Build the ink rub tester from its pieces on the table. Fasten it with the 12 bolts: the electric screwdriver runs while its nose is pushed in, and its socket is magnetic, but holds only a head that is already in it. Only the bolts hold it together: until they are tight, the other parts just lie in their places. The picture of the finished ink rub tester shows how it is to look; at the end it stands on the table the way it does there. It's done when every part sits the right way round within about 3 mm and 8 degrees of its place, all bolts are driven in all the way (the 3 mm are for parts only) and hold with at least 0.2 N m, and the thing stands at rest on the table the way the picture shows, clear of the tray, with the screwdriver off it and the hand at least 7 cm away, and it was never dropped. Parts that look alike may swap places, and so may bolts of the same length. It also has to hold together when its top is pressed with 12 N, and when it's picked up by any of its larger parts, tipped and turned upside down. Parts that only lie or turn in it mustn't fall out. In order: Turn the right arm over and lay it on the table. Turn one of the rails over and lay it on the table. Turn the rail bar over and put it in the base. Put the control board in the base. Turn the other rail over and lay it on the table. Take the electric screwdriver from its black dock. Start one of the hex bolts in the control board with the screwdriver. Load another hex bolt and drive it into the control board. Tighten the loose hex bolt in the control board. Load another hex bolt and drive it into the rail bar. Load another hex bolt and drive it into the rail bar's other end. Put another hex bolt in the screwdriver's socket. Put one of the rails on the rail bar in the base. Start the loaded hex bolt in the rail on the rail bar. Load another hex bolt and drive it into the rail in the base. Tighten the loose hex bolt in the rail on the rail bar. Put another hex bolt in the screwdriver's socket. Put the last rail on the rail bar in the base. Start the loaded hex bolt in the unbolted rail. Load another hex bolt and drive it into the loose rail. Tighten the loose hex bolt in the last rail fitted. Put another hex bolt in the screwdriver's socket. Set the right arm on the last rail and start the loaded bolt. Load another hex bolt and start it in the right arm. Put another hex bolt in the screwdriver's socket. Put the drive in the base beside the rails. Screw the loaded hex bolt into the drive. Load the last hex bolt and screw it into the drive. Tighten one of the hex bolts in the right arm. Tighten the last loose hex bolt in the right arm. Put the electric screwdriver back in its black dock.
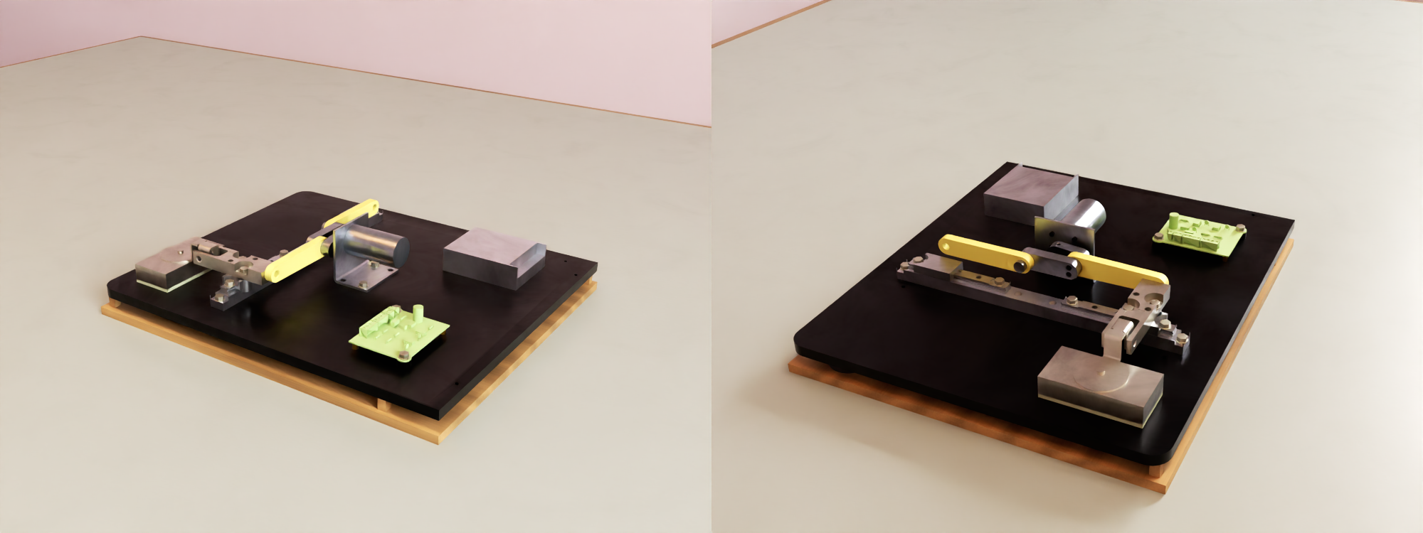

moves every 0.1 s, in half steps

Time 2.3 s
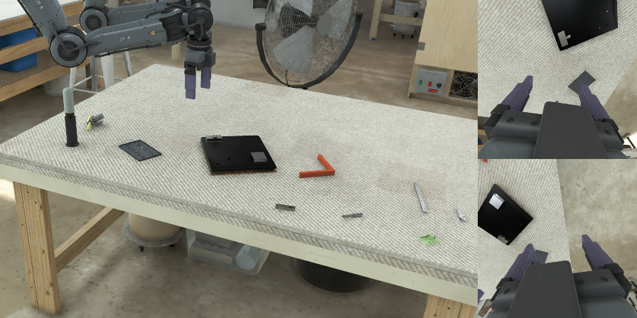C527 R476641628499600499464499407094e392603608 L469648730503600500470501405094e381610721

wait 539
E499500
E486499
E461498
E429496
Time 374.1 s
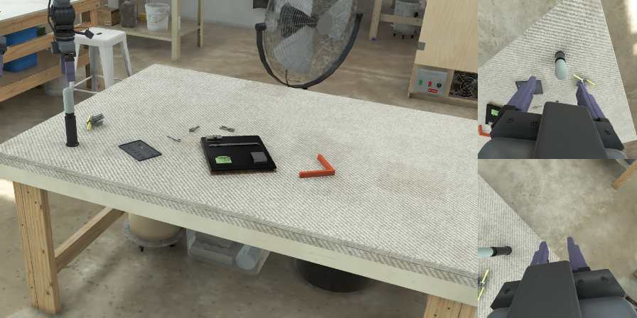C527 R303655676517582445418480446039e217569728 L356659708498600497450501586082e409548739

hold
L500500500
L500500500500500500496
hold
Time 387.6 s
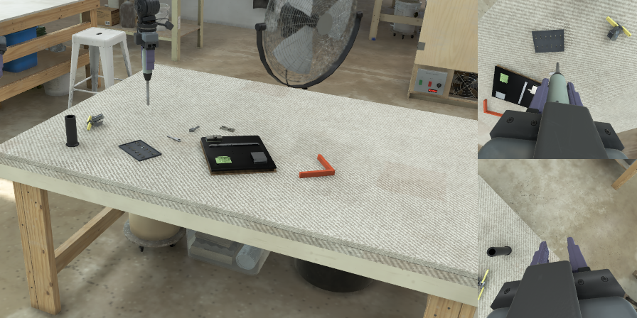C527 R303655676517582445418480446039e217568728 L424650722498600497450502586035e459538771

B509503508
B520507516
B531511525
B540515533
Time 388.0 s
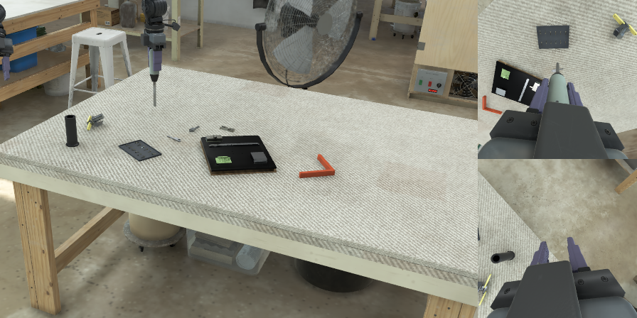C527 R314655668519582446421480442039e226568716 L432650720498600496446502584035e466538770

B548519540
B553521545
L503496499 B558523549
B560523551
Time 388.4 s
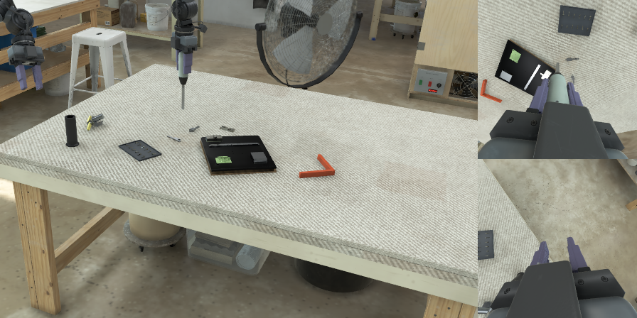C527 R350655649526582449429480432039e256568685 L460650716498600496435502576035e487538771

B560523550
B557523548
B553521545
B547518540
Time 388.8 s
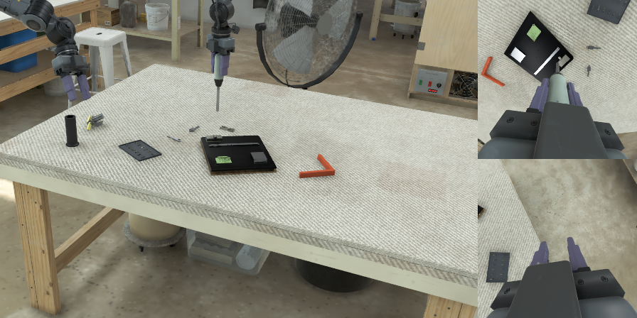C527 R393655633534582454440480422039e294568654 L491650716499600496424502565035e509538774

B540515534
B530512526
B520508517
B510504508
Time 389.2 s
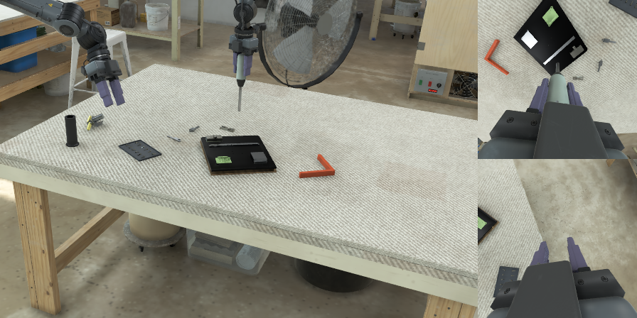C527 R417655627537582457447480418039e317568640 L508650719499600496419502559035e521538778

hold
hold
hold
hold
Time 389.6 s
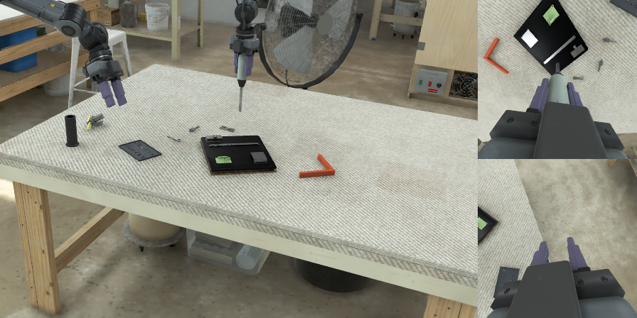C527 R417655627537582457447480417039e318568640 L508650719499600496419502559035e521538778

hold
hold
hold
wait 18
R500506506500498503500
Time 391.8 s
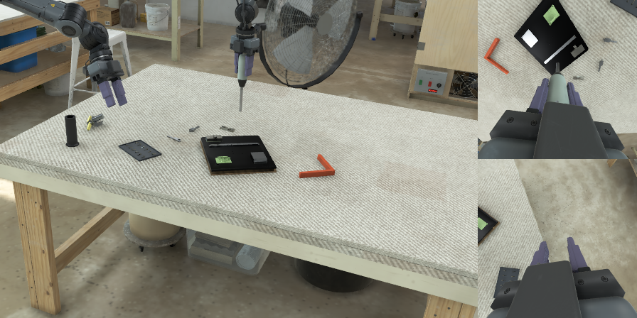C527 R418655627537582457447480417039e318568640 L508650719499600496419502559035e521538778

R502512513500494506503
R504526528501486511500
R504542544502478518496
R504558558503472524500
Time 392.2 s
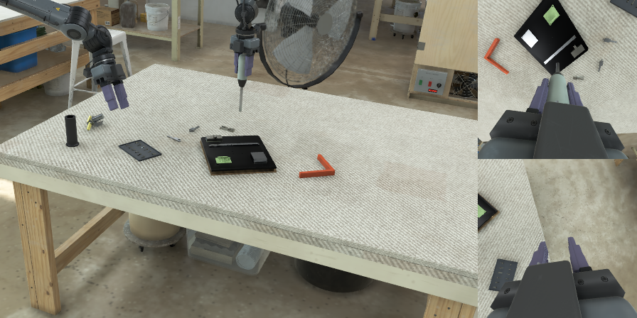C527 R418661633534585461458477412042e322571640 L508650719499600496419502559035e521538778

R505568566504468528491
R504572571504464531500
R504572568504464531489e568538508
R499572567504464531500
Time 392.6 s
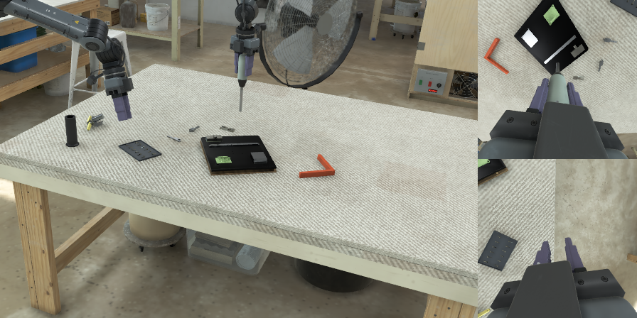C527 R419676648523593471488474404031e335580642 L508650719499600496419502559035e521538778

R498570565504464531500
R495570568504466531500
R498570571504466531496
R499570569504464531500
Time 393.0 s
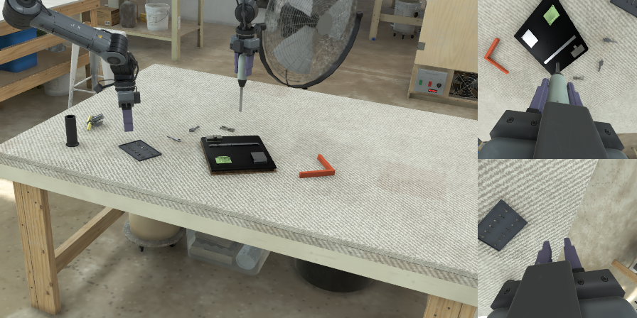C527 R417692663507597479520478405027e350589647 L508650719499600496419502559035e521538778

R502566564503464530500e587532544
R500568562502464531500
R503570565502464531497
R502564564504468528507
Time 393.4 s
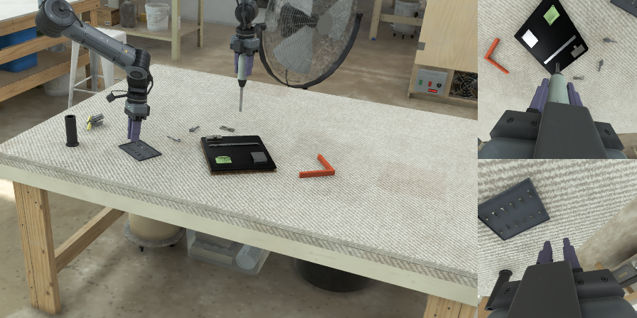C527 R418707677490597480550488414024e370597660 L509650719499600496419502559035e521538778

R504552552503472524500
R503536535502480518500
R503522524501488511500
R499512510500494506500
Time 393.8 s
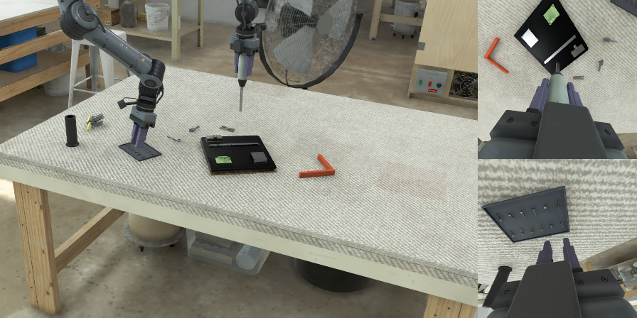C527 R418716686479596480564498423024e382601673 L509650719499600496419502559035e521538778

hold
R501500499
hold
hold
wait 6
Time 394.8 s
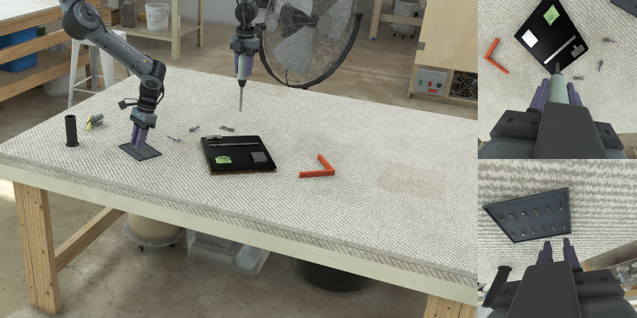C527 R418717686478596480565498424024e382601673 L508650719499600496419502559035e521538778

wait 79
R500502506500500500497
R498506514500500500507
R500510527500500500490
R501514538
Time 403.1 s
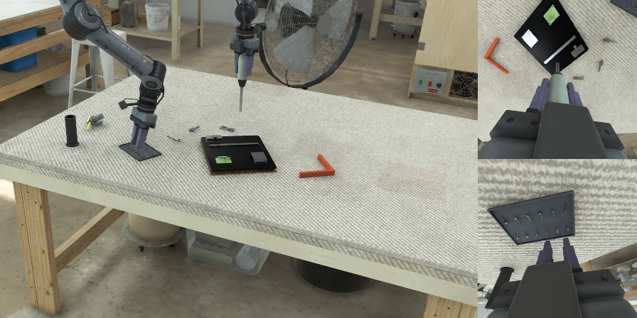C527 R418718689478595480565498424021e383602676 L508650719499600496419502559035e521538778

R501516547500502500490
R498516547
R498516544500500500488
R499518540500500500500
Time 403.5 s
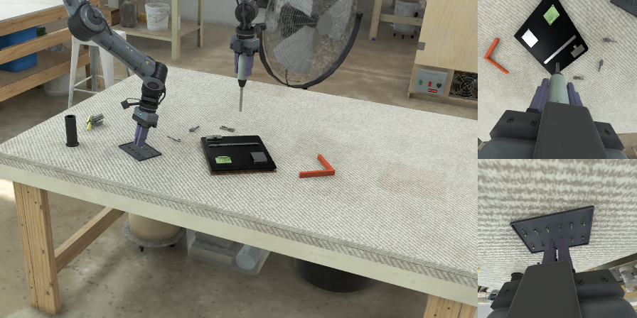C527 R417721699478595480564499423009e384604683 L508650719499600496419502559035e521538778

R501518528
R501516511
R500512500
R501508499
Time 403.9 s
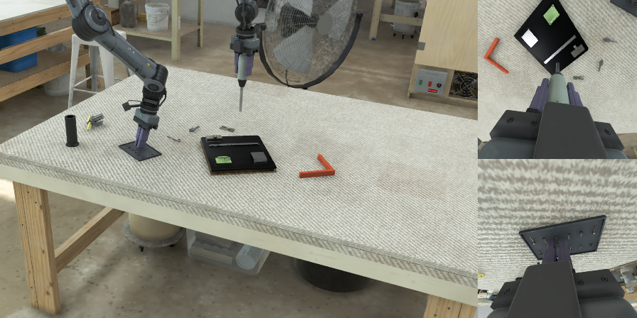C527 R417725703478595480564499423009e386605688 L509650719499600496419502559035e521538778

hold
R501502501
R500504500
R499504501
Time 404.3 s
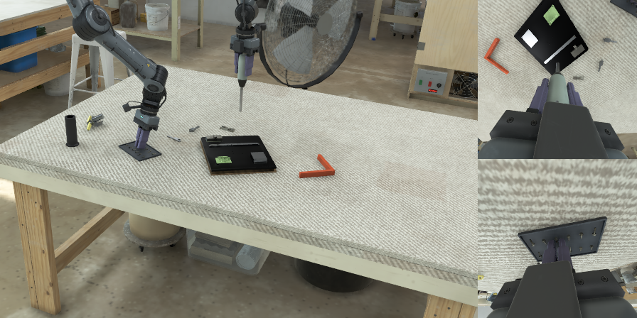C527 R418726703478595480564499423009e386606688 L508650719499600496419502559035e521538778

hold
hold
R500502500500500500491
hold
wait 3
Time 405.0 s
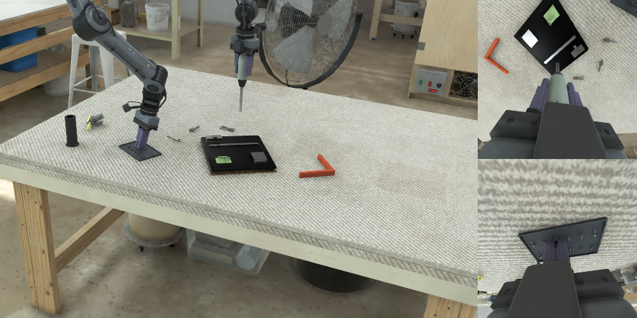C527 R418726703478595480564498423002e386606689 L509650719499600496419502559035e521538778

hold
hold
hold
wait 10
R500494500
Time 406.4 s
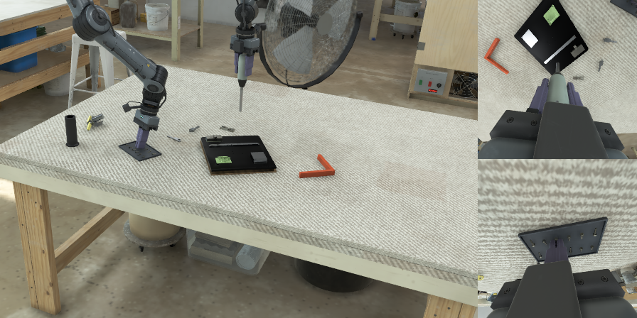C527 R418726703478595480564498423002e386606689 L509650719499600496419502559035e521538778

R500484500
R506470497501502496500
R510458492502504491500e485490451
R522462482506510481500
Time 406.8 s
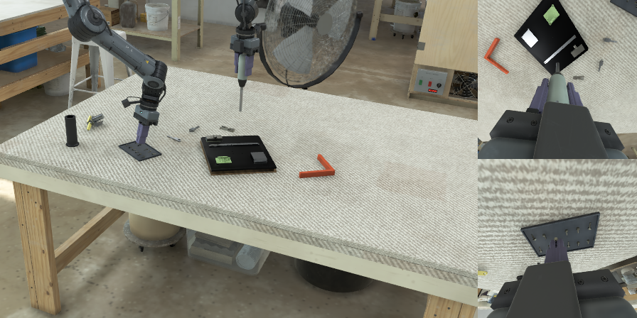C527 R419720703481596481563497422002e383604682 L508650719499600496419502559035e521538778

R540474474513516468500
R551482468516520458500 L491496498
R558482466517522451500 L481494497500502500500
R559482464517524448500 L460492491500504500500
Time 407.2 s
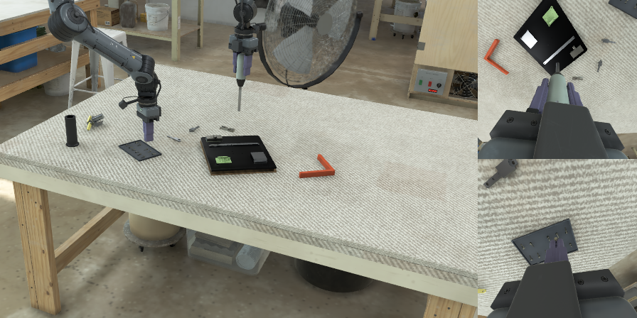C527 R430715697508599492549489414002e372601666 L507649719499600496419502559035e521538777

R558484463517524448500 L435490485500506500500
R557484460517524448500 L416486483500506500500
R556482459517522448500e449494479 L408482482500508500500e488496457
R557478460516522447500 L403482482501508501500
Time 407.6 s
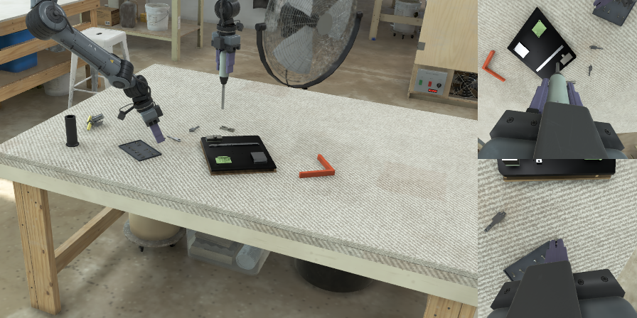C527 R443712689543590500528487405002e359598658 L489647715499600496422502563035e520538770

R557476460516524447500 L401484478500508500500
R553476459517524448500 L400486480500508500500
R553476456517524448500 L400484477500510500500e468502431
R549478458514522451500 L408484479501508501500
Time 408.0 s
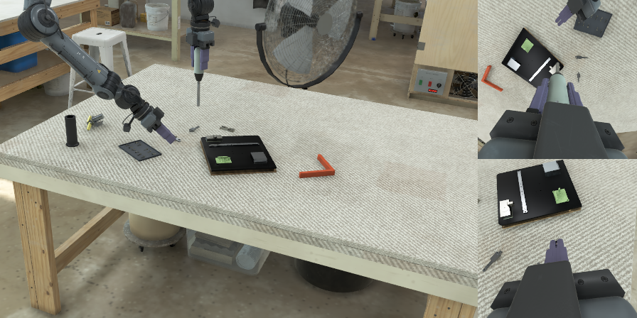C527 R456706680574567500506493400002e353602662 L467643711499600496427502568035e514539756

R544480467512520457500 L417486484501506501500
R531486477510514468500 L436490491499506501500
R519490485505510480500 L460494494
R511494488502506489500e508508510 L483496495500502500500
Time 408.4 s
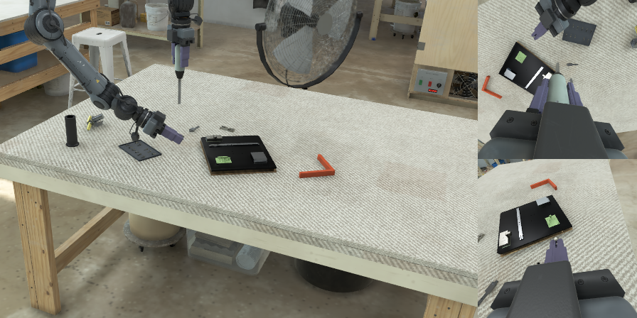C527 R464702675588548495494500400002e354607670 L453642708498600496429502571035e508540747

Le495494490
Re501500499
hold
R503498503 L501498499
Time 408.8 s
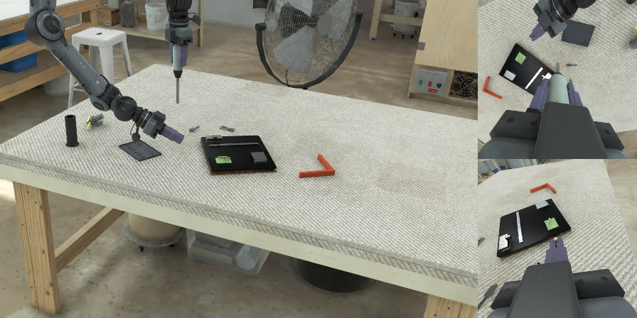C527 R464701674589546494493501400002e355607670 L452641708499600496430502571035e507539745

hold
hold
hold
hold
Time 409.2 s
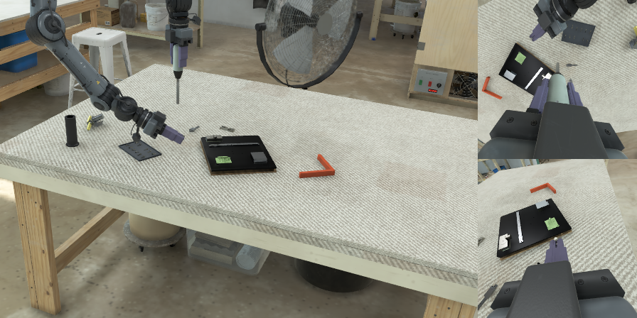C527 R464702674589546494493501400002e355607670 L452642708499600496430502571035e507539745

hold
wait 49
L501498499
L502498491
L506500478
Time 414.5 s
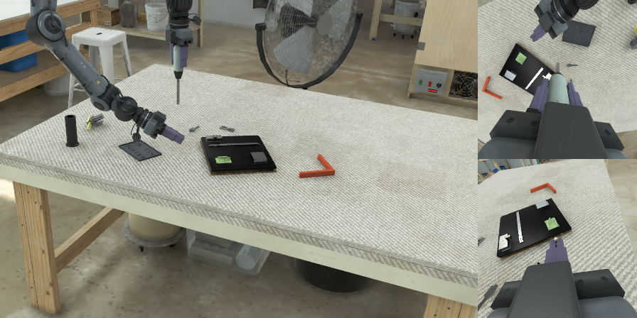C527 R464702675589546494493501400002e355607670 L453642707499600496430501571035e507539745

L513506455
L519510434
L523514415
L523516405
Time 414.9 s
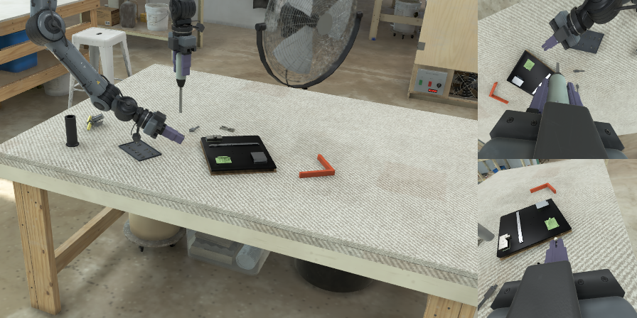C527 R464702674589546494493501400002e355607670 L457645691498600497430501571035e503541740

L521514411
L517510427
R500500500 L513508450
L508504473
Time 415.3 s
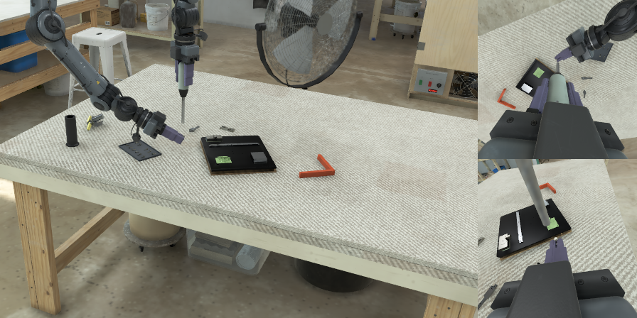C527 R464702674589546494493501400002e355607670 L460647677498600497430501571035e495543732

L505500488
hold
hold
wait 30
R500498500500502500500
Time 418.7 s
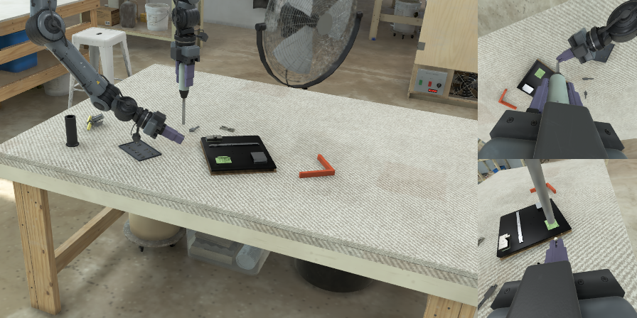C527 R464702674589546494493501400002e355607670 L461648676499600496430502571035e495544732

R500490497500512500500
R500480497500524500500
R500466500500540500500
R499456501499552499500
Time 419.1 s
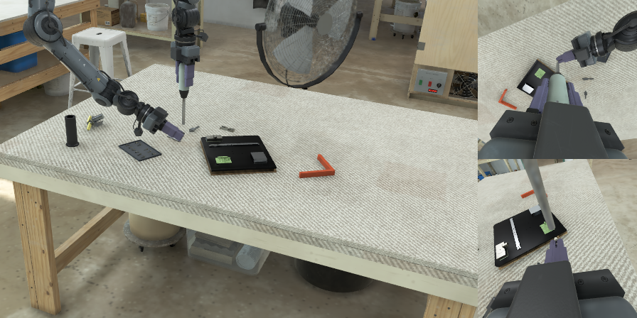C527 R464697673586546479475501403002e352609672 L461648676498600496430502571035e495544732

R497462503499546499500 L500498500
R499474501500534500500
R501482499500518500500
R503492500500506500500
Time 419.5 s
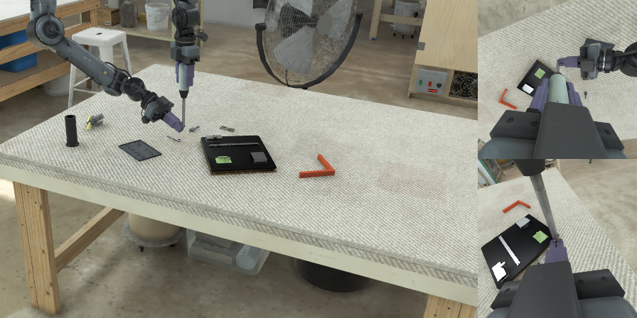C527 R463691673578546457451501413002e351612679 L461648676499600496430502571035e495544732

R501496501
R500496503
hold
hold
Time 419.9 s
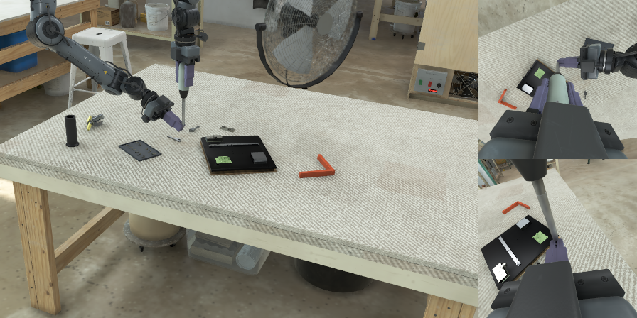C527 R463691674577546457451501413002e351612680 L461648676498600497430501571035e495544732

hold
R501498499500498500500 L501498499499500499500
R500496497500490500500
R499496499500486500500e494488471
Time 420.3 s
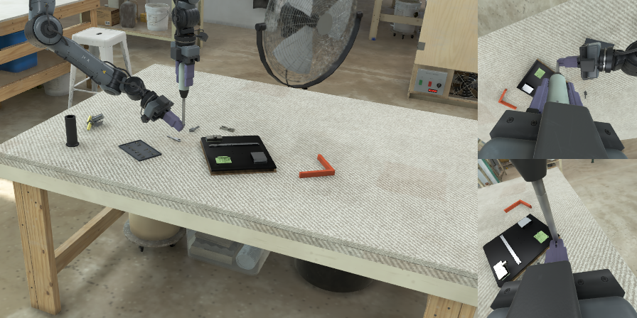C527 R463690673579547460455501411002e350612678 L461647676498600496430501571035e495544732

R500496500499498499500
R503496503499516499500
R502496504500524500500
R499496501500522500500
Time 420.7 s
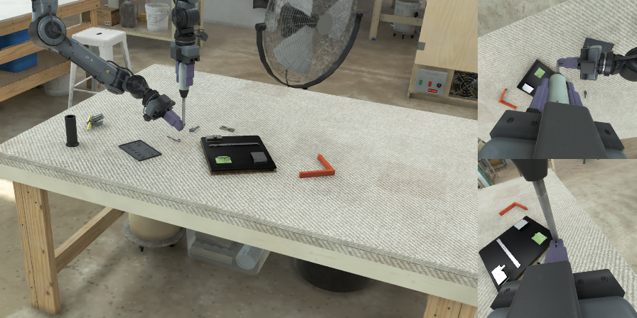C527 R463690674574547452446501416002e352613680 L461647676498600497430501571035e494543732

R499496499499506499500
R500496500500492497500
R499496499500490497500
hold
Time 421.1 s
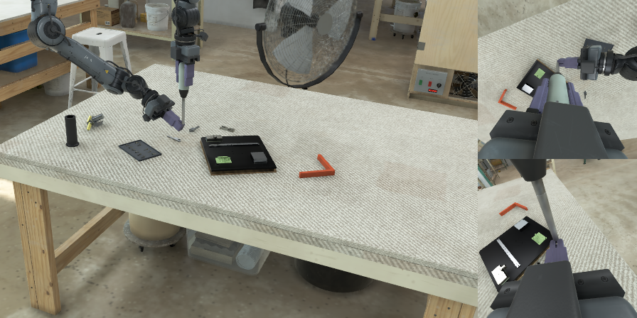C527 R463690673576546454448501415002e352613680 L461647676498600497430501571035e495543732

hold
hold
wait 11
R500500500
R500504500
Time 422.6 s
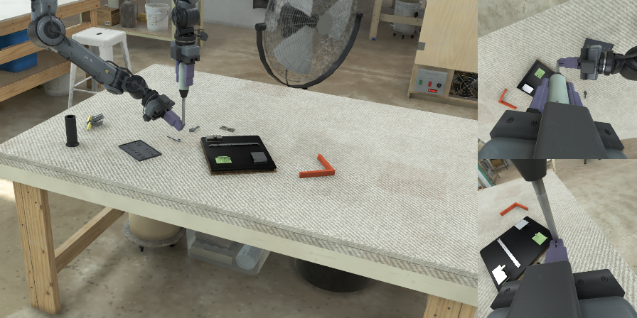C527 R463690673576546454448501415002e352613680 L461647676498600497430501571035e495543732

R499506501
R497504503
R496500502
R499498499
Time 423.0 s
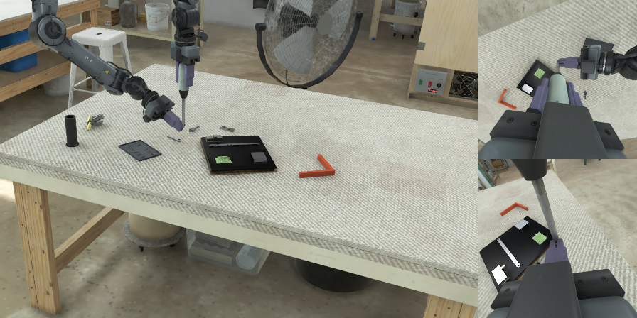C527 R463691674576546454448501415002e352613681 L461648677498600497430501571035e495544732

R500498497
R501498499
hold
R501498501
R500496503500496500500
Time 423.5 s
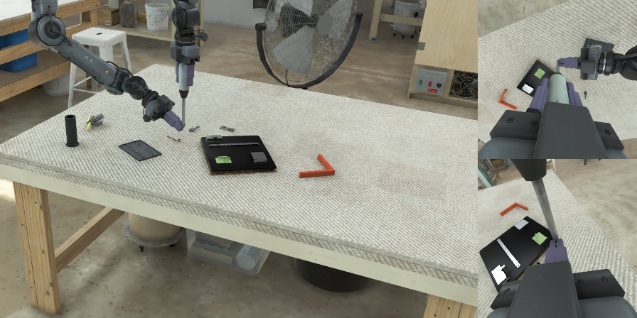C527 R463690674576546454448501415002e352613681 L461647676498600497430501571035e495544732

R500496500500488500500
R500494497500488500500
R500494500500504500500
R502496504499520499500
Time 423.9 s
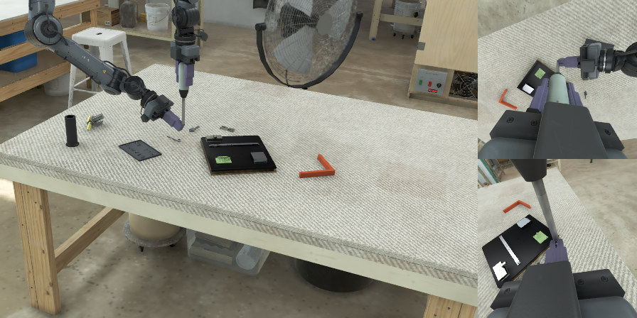C527 R463690673577547457451501413002e351612678 L461647676498600496430501571035e495543732

R500498506499526499500
R499498501499518499500
R500496497499500499500e504498496
R500496497500490500500
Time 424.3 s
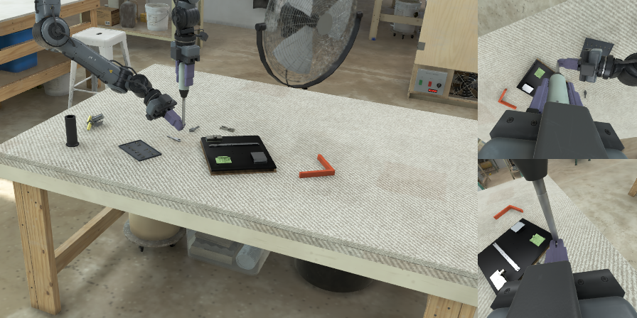C527 R463690674572546449442500418002e354614684 L461647677498600497430501571035e495543732

hold
R499498501500498497500
hold
hold
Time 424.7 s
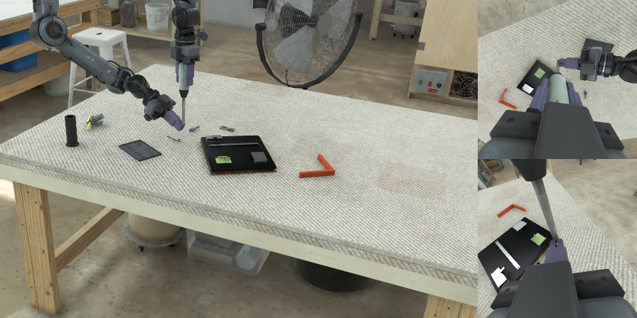C527 R463690673574546452445501417002e353613682 L461647676498600497430501571035e495543732

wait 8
L500502500499498499500
L500502500499488499500
L501502501499474499500
L501502501500464500500
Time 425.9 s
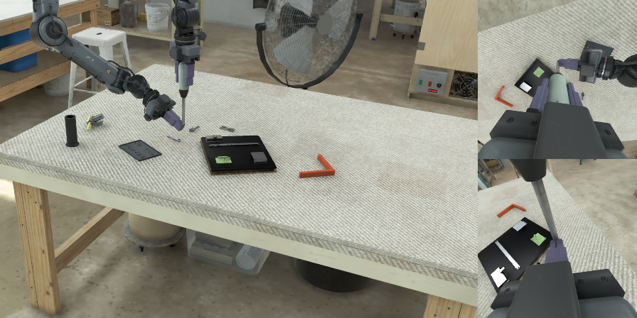C527 R463690673574546452445501417000e353613682 L460647676499600496423502564034e495544732

L500504500500462500500e500508500
R500498500 L500500500500464500500
L497498500500464500500
L499498501500476500500
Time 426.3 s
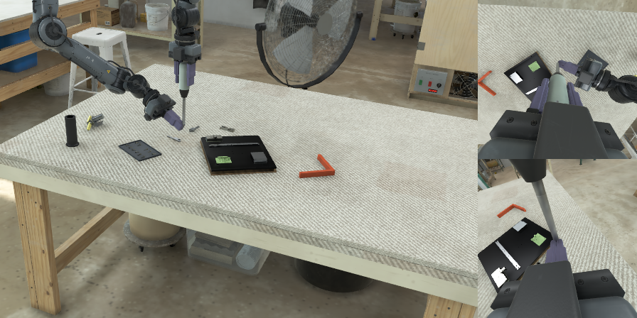C527 R463690673574546452445501417001e352614682 L460647676500600496408502540035e495546733

hold
L500500500501498501500
hold
hold
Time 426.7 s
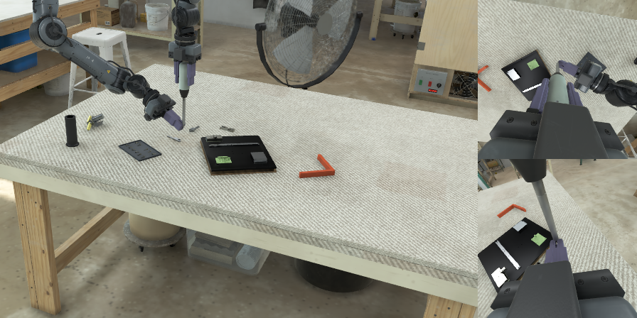C527 R463690674574546452445501417002e352614682 L460647675500600496407502536035e496546733

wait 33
R501500499500500500514
R501500499500500500509
hold
hold
